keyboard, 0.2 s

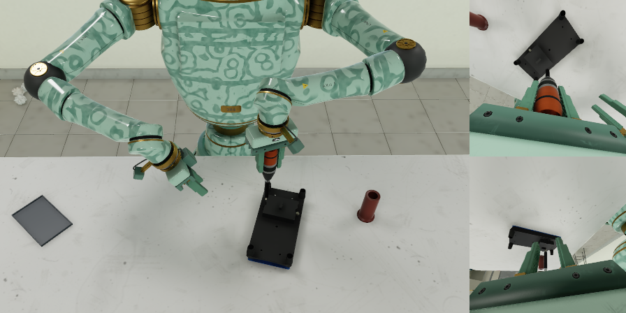R -80 860 721, 52 85 9, -33 10 94, 33. L 90 800 738, 0 100 0, -94 0 -34, 37. Base. Camera 1772, 1 72 69, 100 -1 0

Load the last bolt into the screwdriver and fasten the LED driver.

R> a45 r12 w4 k4 q6 j6 L> f12 x37
